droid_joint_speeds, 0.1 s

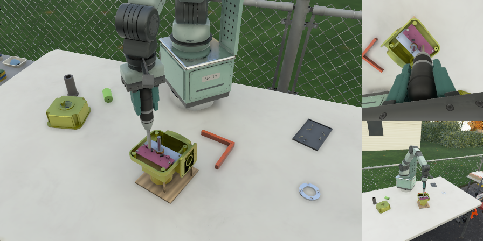R joints -60 32 -13 89 8 60 134, 328 373 315, 0 0 -100, 100 0 0, 36. Camera 514 995 810, -32 -69 -65, -91 42 0

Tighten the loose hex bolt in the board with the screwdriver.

[-0.22, 0.08, 0.03, -0.15, -0.01, 0.06, 0.27, 1.00]
